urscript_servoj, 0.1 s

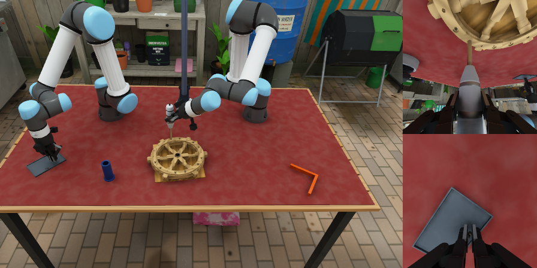R joints -44 9 131 139 89 -37, 449 -606 39, -1 2 -100, 12 99 2, 6. L joints 25 8 116 112 41 -106, 329 -55 190, -44 -62 -64, 81 -59 1, 37. Camera 1388 25 1001, -76 5 -65, 3 100 4
servoj([-0.7667, 0.1536, 2.2936, 2.4231, 1.5497, -0.6434]) # right
rq_move(237) # right
servoj([0.4409, 0.1312, 2.0312, 1.9505, 0.7215, -1.8542]) # left
rq_move(144) # left

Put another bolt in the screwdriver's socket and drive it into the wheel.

servoj([-0.7737, 0.1488, 2.2973, 2.4219, 1.5522, -0.4833]) # right
rq_move(255) # right
servoj([0.4418, 0.1336, 2.0376, 1.9661, 0.7237, -1.8529]) # left
rq_move(174) # left
